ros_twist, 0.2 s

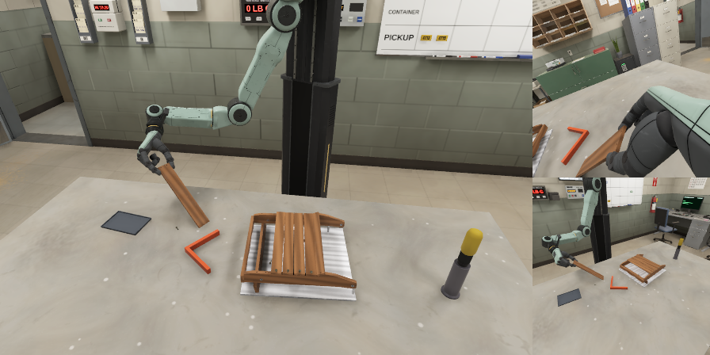R 603 -146 168, -1 81 -59, 100 1 0, 22, tips 20 27 149, 20 83 150, 8 54 76, -14 52 67. Base. Camera 1147 823 768, -64 -56 -53, -65 76 -1

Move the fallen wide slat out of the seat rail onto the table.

twist: {linear: {x: -0.002, y: -0.127, z: -0.144}, angular: {x: -0.23, y: -0.04, z: 0.01}}
gripper: {position: 0.007}
thumb: {thumb_x: 0.000, thumb_y: 0.000, thumb_z: 0.000}
index: {index_x: 0.000, index_y: 0.000, index_z: 0.000}
middle: {middle_x: 0.000, middle_y: 0.000, middle_z: 0.000}
ring: {ring_x: 0.000, ring_y: 0.000, ring_z: 0.000}
cmd_vel: {linear: {x: 0.000, y: 0.000}, angular: {z: 0.00}}
